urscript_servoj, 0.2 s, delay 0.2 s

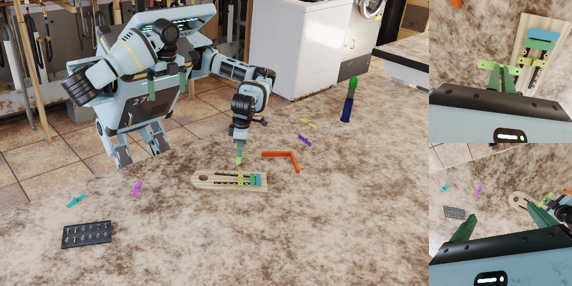R joints 142 28 -68 103 -64 115 -96, 417 -115 346, 0 -1 -100, 0 100 -1, 110. L joints 114 28 -80 93 83 -96 108, 542 120 79, -1 0 -100, 70 -72 0, 7. Torso joints 327. Base. Camera 1482 -771 915, -66 54 -53, 62 79 3
servoj([2.4799, 0.4847, -1.1877, 1.7949, -1.1143, 2.0031, -1.6691]) # right
rq_move(0) # right
servoj([1.9827, 0.4865, -1.3963, 1.6213, 1.4445, -1.6830, 1.8842]) # left
rq_move(239) # left
set_torso([0.327])
set_base([0.000, 0.000, 0.0000])

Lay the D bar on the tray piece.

servoj([2.4725, 0.4871, -1.1905, 1.8008, -1.1181, 1.9981, -1.6690]) # right
servoj([1.9808, 0.2372, -1.4176, 1.3860, 1.4022, -1.6545, 1.9643]) # left
rq_move(255) # left
set_torso([0.330])
